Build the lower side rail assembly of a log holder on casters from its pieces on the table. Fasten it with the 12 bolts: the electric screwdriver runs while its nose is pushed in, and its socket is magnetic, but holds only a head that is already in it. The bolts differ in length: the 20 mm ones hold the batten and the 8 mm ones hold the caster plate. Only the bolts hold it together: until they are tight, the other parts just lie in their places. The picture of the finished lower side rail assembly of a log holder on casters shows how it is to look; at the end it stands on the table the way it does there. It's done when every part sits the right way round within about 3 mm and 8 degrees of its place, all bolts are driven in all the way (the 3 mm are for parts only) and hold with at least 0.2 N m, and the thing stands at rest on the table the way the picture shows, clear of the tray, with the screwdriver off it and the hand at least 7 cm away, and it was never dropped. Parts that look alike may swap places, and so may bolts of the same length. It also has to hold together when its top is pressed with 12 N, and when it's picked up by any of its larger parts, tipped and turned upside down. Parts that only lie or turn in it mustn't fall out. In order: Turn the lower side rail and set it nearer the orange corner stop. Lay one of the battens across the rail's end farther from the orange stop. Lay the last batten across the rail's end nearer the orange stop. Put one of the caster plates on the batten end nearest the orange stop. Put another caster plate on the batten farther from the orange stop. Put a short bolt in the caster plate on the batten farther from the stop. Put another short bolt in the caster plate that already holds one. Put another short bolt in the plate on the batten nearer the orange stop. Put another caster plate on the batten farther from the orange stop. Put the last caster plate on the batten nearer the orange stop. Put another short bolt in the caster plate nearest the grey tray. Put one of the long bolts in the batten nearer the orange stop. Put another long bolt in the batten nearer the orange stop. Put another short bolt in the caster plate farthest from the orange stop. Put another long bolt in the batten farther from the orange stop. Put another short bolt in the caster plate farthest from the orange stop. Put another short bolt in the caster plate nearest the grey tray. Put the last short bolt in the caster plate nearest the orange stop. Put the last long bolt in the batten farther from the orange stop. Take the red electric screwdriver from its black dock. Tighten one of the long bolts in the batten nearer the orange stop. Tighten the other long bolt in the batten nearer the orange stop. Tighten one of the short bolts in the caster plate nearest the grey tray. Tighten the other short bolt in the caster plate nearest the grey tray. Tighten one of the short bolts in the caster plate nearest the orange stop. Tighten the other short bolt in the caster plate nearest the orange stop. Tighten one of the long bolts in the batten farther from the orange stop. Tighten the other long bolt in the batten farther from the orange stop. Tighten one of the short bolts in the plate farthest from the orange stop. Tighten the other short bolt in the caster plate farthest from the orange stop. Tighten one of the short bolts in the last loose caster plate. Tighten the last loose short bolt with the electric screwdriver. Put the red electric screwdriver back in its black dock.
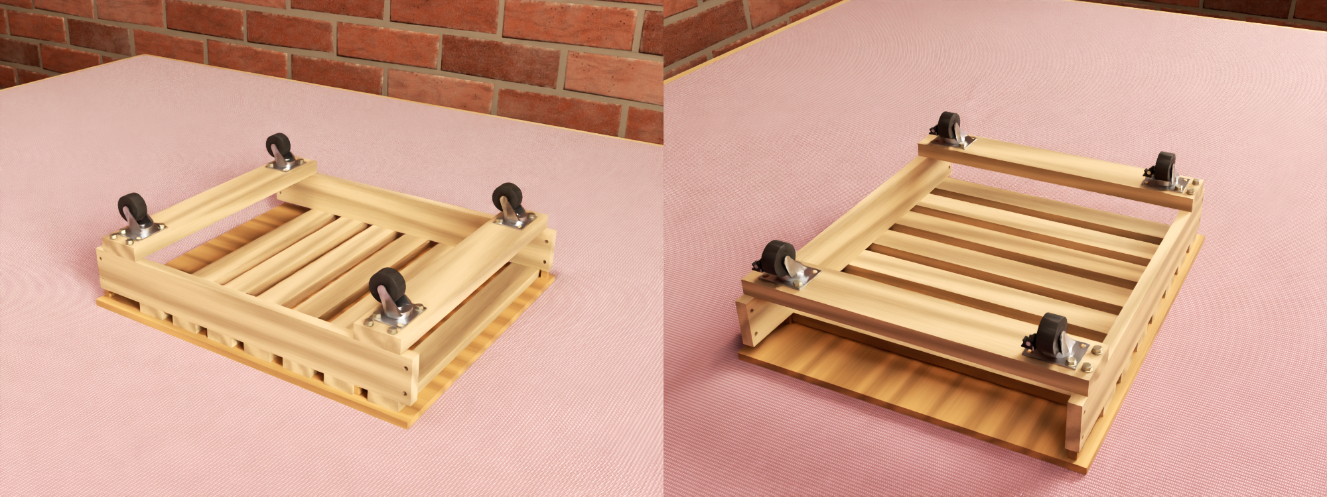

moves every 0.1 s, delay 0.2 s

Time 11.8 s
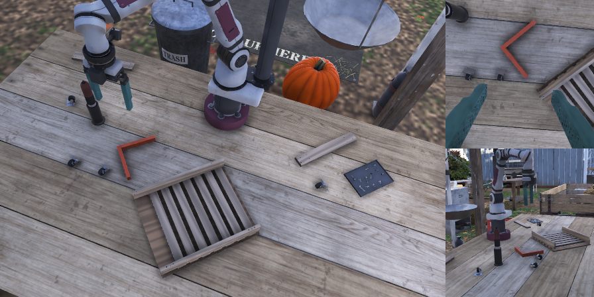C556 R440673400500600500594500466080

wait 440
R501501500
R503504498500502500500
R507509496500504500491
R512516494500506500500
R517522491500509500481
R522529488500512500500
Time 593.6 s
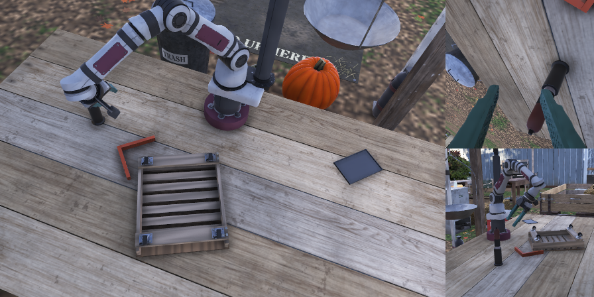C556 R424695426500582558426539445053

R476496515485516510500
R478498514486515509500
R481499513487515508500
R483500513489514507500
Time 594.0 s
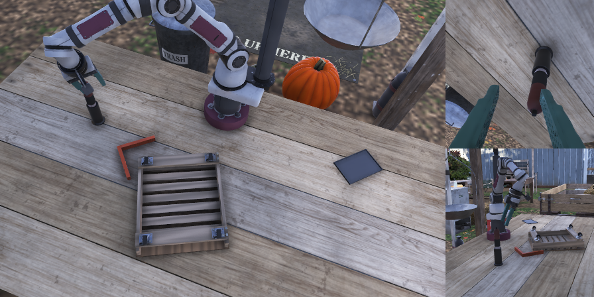C556 R413693433501593536409516461050

R486501511491511506500
R489501508493508505500
R492501505496506503500
R495501503498504502500
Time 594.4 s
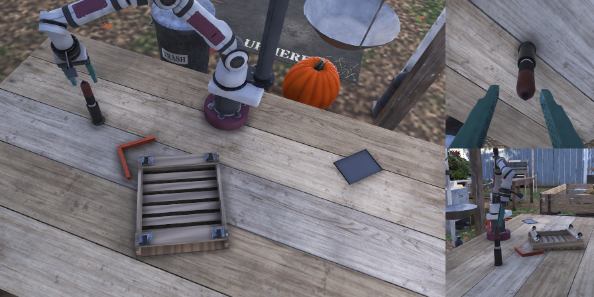C556 R406693438498598520403502478050

R497501502499501501500
R499500501
hold
hold
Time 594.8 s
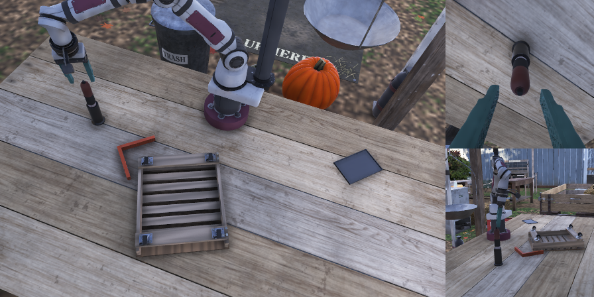C556 R404693439497599517402500482050

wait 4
R500501500
R500505500
R500511501
R500518503
R499523505
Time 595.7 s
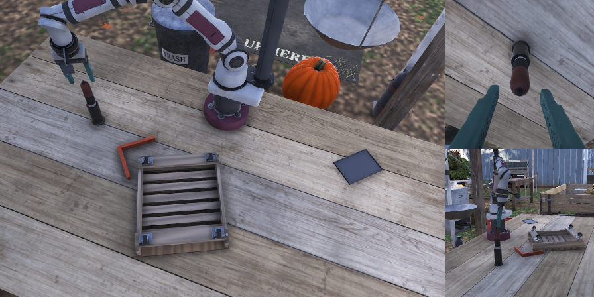C556 R404694439496598517402500482050

R499524505
R499525504
R499523504
R499520503
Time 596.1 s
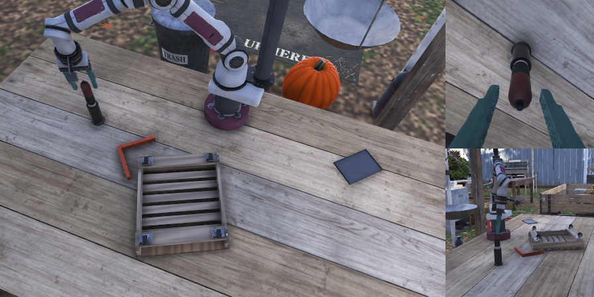C556 R403703441497598517402500482050

R499514502
R500508501
hold
R500501500
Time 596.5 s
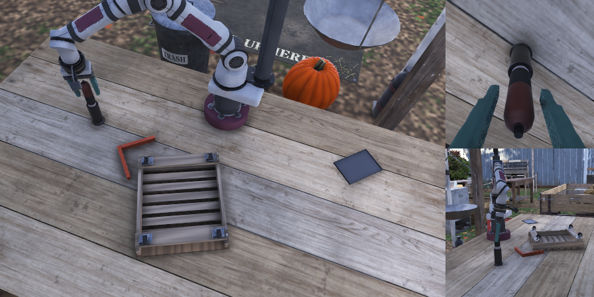C556 R403712442497598517402500482050

R500500500500500500460
R500500500500500500460
R499500500500500500460
R500500500500500500460
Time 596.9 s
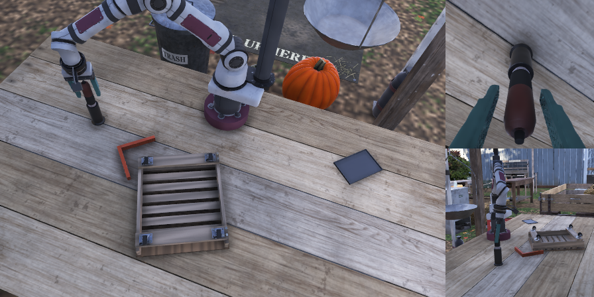C556 R403713442497598517402500482050

R500500500500500500465
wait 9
R500499500
R500496500
R500492500
R500485500
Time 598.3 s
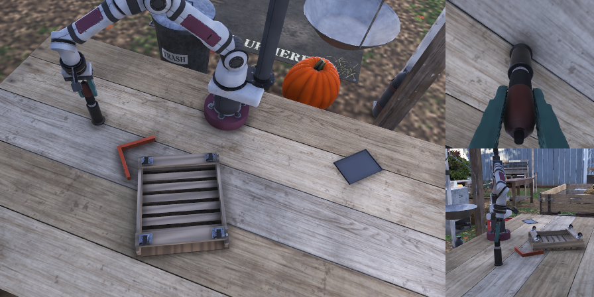C556 R403713442497598517402500482030

R500478500
R499471500
R499466500
R502465499
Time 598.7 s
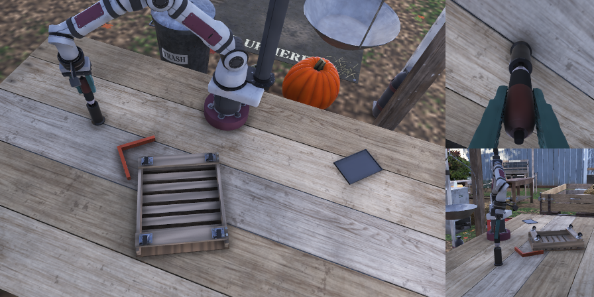C556 R403707442496598517402500482030

R506468498500499500500
R512472495500497500500
R520478491500496499500
R529486487500493498500
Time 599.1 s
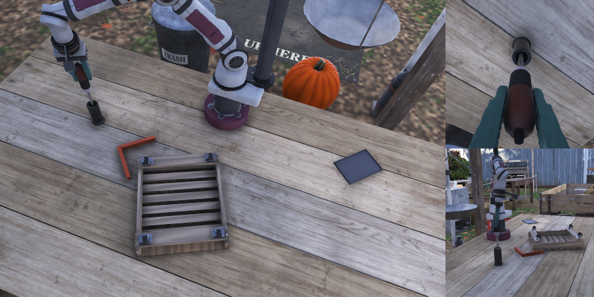C556 R404692442496599517402499481030

R537493484500491498500
R543498481500490498500
R546501479500489497500
R547502479500489497500
